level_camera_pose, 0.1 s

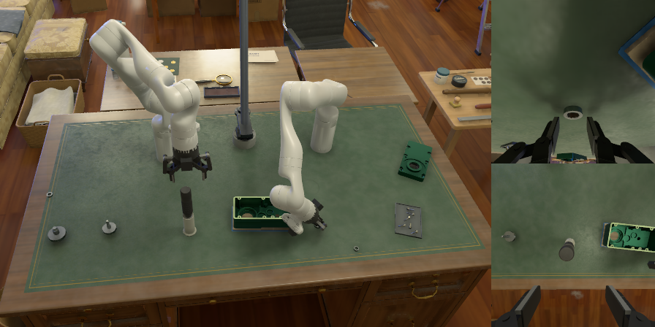R -151 1030 958, 0 100 0, 99 0 12, 85. L 295 1315 1017, 46 82 35, -60 0 80, 40. Camera 1349, 2 71 70, 100 -2 0
R462758489500600500599500512085 L574829504546582535440500580040

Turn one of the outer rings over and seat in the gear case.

L574830504546582534440500580040
